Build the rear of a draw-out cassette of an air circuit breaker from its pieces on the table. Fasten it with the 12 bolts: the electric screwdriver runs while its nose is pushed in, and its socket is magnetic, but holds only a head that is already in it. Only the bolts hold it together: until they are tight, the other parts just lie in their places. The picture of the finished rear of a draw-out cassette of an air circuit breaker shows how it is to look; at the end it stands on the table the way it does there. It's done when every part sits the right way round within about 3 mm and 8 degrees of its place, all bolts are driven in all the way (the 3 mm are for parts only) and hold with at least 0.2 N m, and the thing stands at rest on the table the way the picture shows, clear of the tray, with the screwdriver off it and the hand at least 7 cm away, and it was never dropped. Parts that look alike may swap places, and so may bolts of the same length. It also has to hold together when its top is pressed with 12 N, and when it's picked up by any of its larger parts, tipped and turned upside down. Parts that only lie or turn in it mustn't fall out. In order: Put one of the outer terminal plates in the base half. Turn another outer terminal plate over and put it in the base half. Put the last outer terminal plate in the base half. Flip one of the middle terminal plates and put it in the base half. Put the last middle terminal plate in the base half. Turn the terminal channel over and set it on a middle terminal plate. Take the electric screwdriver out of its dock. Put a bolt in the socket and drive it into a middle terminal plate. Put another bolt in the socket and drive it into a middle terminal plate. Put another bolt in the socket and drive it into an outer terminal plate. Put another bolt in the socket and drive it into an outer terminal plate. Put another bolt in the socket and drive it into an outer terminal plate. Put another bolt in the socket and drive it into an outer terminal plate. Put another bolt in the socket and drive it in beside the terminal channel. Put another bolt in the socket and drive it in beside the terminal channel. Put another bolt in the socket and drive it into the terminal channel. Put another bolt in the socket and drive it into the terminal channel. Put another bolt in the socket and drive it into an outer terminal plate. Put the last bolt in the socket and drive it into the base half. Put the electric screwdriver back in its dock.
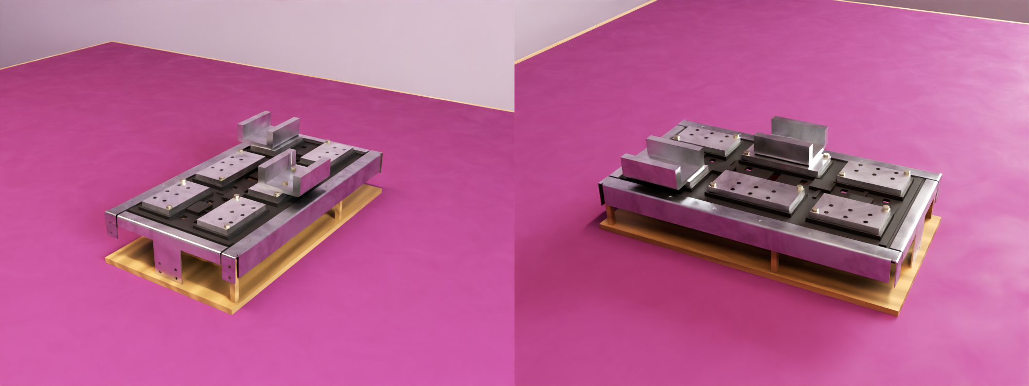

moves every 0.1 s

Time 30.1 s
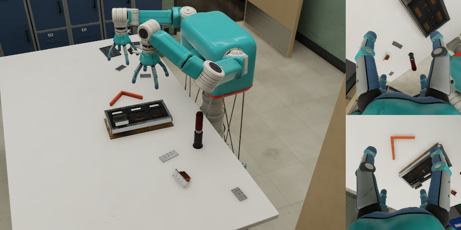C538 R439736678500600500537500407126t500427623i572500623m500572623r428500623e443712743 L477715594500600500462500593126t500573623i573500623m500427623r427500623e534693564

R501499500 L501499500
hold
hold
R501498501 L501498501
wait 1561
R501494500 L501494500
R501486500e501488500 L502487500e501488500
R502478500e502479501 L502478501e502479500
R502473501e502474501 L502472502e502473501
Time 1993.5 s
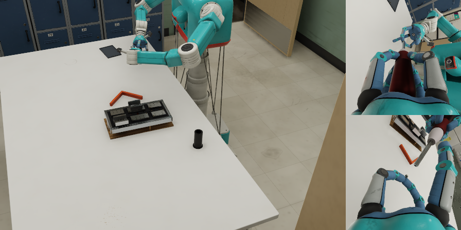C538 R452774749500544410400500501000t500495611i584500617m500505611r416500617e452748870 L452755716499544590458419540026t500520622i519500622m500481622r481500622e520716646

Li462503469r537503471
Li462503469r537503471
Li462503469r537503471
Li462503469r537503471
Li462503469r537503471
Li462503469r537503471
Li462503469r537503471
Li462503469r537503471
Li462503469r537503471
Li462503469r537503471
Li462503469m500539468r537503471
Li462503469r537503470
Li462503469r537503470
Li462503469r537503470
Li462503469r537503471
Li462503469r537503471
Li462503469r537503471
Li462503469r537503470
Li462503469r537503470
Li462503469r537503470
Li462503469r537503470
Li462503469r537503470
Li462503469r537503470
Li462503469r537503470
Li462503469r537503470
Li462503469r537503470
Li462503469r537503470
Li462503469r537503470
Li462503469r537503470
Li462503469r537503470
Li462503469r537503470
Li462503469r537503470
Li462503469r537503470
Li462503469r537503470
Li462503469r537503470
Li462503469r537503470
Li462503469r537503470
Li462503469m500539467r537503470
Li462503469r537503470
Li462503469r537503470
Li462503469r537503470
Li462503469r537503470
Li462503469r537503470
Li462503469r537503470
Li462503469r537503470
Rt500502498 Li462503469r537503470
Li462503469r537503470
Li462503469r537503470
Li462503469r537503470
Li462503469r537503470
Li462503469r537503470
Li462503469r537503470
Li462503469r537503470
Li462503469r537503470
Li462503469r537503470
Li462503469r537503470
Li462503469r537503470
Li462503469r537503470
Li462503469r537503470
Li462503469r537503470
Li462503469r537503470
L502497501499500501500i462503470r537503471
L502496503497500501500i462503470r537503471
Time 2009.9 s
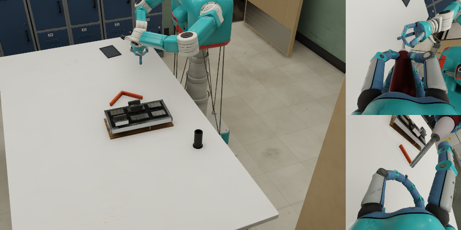C538 R452774749499544410400500501000t500495610i584500617m500505611r416500617e452748869 L455749723495568573459432561026t500521622i519500622m500481622r481500622e518701645

R502495496t500501499i503500498m500499500r497500498 Li462503470r537503470
R502495496i503500498r496500498 Li462503470r537503470
R502495496i504500497r496500498 Li462503470r537503470
R502494495r497500498 Li462503470r537503470
R502495496t500501499i503500498r498500498 Li462503470r537503470
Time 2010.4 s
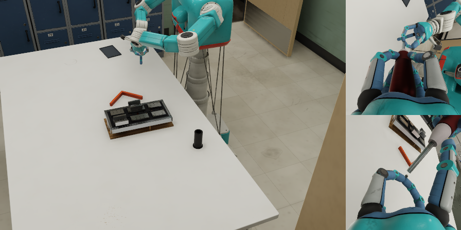C538 R453772746500544410400500501000t500495611i588500615m500505611r410500614e452749867 L455749723495568573459432561026t500521622i519500622m500481622r481500622e518701645

R501496498i503500498r497500497 Li462503470r537503470
R501497499 Li462503470r537503470
R501497499 Li462503470r537503470
R502498499i501500499r495500496 Li462503470r537503470
Li462503470r537503470
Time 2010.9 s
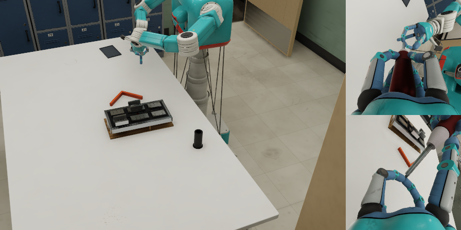C538 R453772745499544410400500501000t500495611i591500613m500505611r411500614e452749866 L455749723495568573459432561026t500521622i519500622m500481622r481500622e518701645

Li462503470r537503470
R501498499501500501500 Li462503470r537503470
Li462503470r537503470
R501498500502500500500 Li462503470r537503470
R501498500504500500500 Li462503470m500539467r537503471
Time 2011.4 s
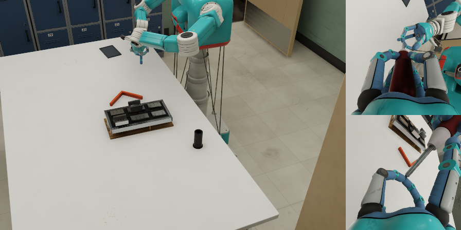C538 R453772745499545411400500501000t500495611i592500612m500505611r408500612e452749865 L455749723495568573459432561026t500521622i519500622m500481622r481500622e518701645

R501498500505500501500r498500498 Li462503470r537503471
R501497500505500501500 Li462503470r537503471
R501497500504500501500 Li462503470r537503470
R501498500504500500500 Li462503470r537503470
R500497500505500500500 Li462503470r537503471
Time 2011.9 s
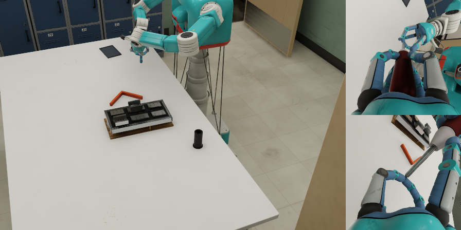C538 R454772745499553415400499501000t500495611i592500612m500505611r409500613e449746863 L455749723495568573459432561026t500521622i519500622m500481622r481500622e518701645

R500497500505500501500 Li462503470r537503471
R501497500504499501500 Li462503470r537503470
R501497500503499500500 Li462503470r537503470
R501497500502500500500 Li462503470r537503471
Rt500501499 Li462503470r537503471
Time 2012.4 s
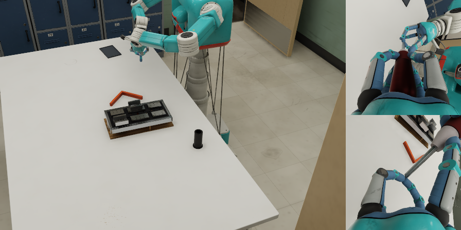C538 R453771745499559419400498500000t500495611i592500612m500505611r409500613e447743860 L455749723495568573459432561026t500521622i519500622m500481622r481500622e518701645

R501497501501500500500 Li462503470r537503471
Li462503471r537503471
Li462503471r537503471
Li462503470r537503471
R500499500 Li462503470r537503471
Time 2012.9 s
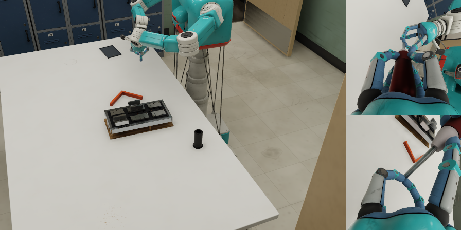C538 R453771745499560420400498500000t500494611i592500612m500505611r409500613e446743860 L455749723495568573459432561026t500521622i519500622m500481622r481500622e518701645

Li462503470r537503471
R501499499 Li462503470r537503471
Li462503470r537503471
R501498500 Li462503470r537503471
R501497501 Li462503470r537503471
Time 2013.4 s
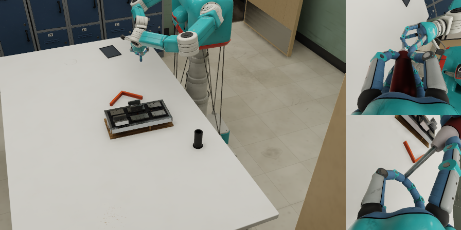C538 R453771745499559420400498500000t500494611i592500612m500505611r409500613e447743860 L455749723495568573459432561026t500521622i519500622m500481622r481500622e518701645

Li462503470r537503471
R501497501 Li462503470r537503471
R501498501499500500500 Li462503470r537503471
R501499502m500499499 Li462503470r537503471
Li462503470r537503471
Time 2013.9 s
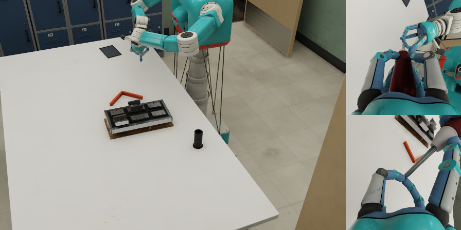C538 R453771745499559419400499500000t500494611i592500612m500505611r409500613e447743861 L455749723495568573459432561026t500521622i519500622m500481622r481500622e517701645

R501499502 Li462503470r537503471
R500500502499500500500 Li462503470r537503471
R500501503 Li462503470r537503471
R501502504 Li462503470r537503471
R501502505 Li462503470r537503471
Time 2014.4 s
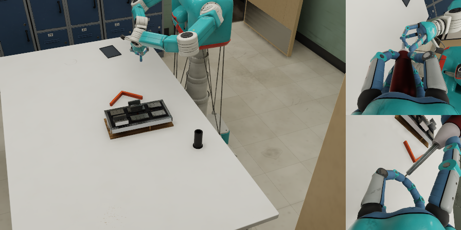C538 R453772747499558419400499500000t500494611i592500612m500506611r409500613e447744862 L455749723495568573459432561026t500521622i519500622m500481622r481500622e517701645

R501502506 Li462503470r537503471
R501501504t500501500 Li462503470r537503471
R501500502 Li462503470r537503471
Li462503470r537503471
Li462503470r537503471
